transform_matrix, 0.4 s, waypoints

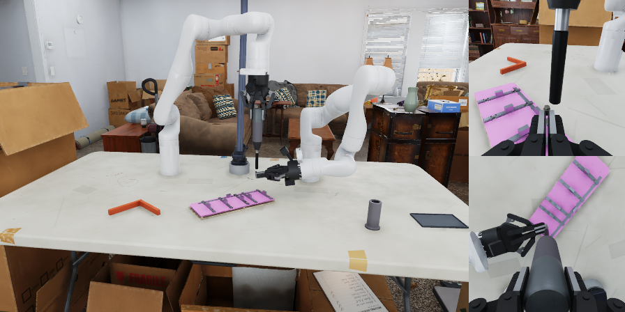R 333 107 345, 0 0 -100, -26 -96 0, 37. L 339 128 109, -1 -98 -19, -100 0 4, 2. Camera 1583 190 542, -95 -13 -28, -13 99 0
right matrix: 0.965 -0.263 -0.004 0.333 -0.263 -0.965 0.000 0.107 -0.004 0.001 -1.000 0.345; gripper: 0.037
left matrix: 0.037 -0.999 -0.007 0.339 -0.187 0.000 -0.982 0.128 0.982 0.038 -0.187 0.109; gripper: 0.002

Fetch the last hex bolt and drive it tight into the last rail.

right matrix: 0.967 -0.255 -0.004 0.339 -0.255 -0.967 0.001 0.105 -0.004 0.000 -1.000 0.341; gripper: 0.000
left matrix: 0.037 -0.999 -0.007 0.340 -0.187 0.000 -0.982 0.128 0.982 0.038 -0.187 0.109; gripper: 0.000
